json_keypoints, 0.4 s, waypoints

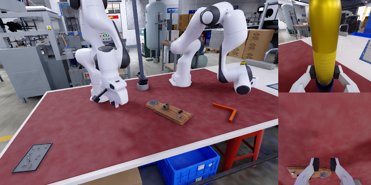R 449 -291 150, 1 0 -100, -89 -46 -1, 22. L 326 683 119, -70 71 1, 71 70 0, 34. Camera 1099 -320 519, -87 22 -44, 28 96 -6
{"right": {"points": [448.5, -290.8, 269.8, 467.9, -281.0, 149.9, 430.7, -300.4, 149.7]}, "left": {"points": [409.9, 597.5, 118.7, 344.6, 701.7, 119.5, 306.5, 664.0, 119.4]}}

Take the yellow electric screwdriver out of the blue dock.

{"right": {"points": [460.9, -334.6, 261.3, 474.1, -330.5, 141.3, 449.0, -338.7, 141.2]}, "left": {"points": [410.3, 597.6, 156.9, 333.1, 690.1, 157.7, 318.9, 676.0, 157.7]}}
